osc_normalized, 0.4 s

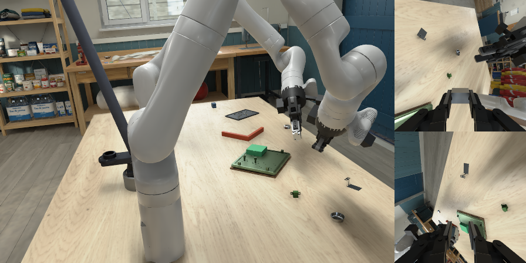R 500 -217 932, 24 67 -70, -68 -39 -62, 31. L 487 -80 915, -28 -79 -54, -37 -43 82, 31. Camera 71 -945 1265, 12 93 -34, 99 -16 -7

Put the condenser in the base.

[-0.053, -0.059, -0.035, -0.390, 0.141, -0.001, 0.28, -0.142, 0.092, -0.086, 0.455, 0.252, 0.339, 0.49]
